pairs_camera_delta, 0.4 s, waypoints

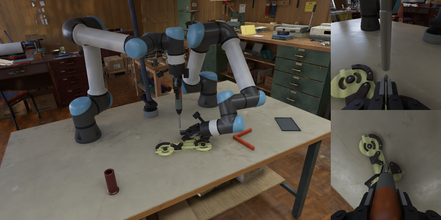R 61 -77 1071, 7 90 43, 18 -43 88, 35. L 99 115 1153, -83 19 53, 42 -42 80, 2. Camera 1445, -7 -90 -44

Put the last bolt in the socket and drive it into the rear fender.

R: position x=+1 y=+9 z=+4 rotation rx=-0.8 ry=-10.7 rz=-5.2 grip=-34 | L: grip=-2
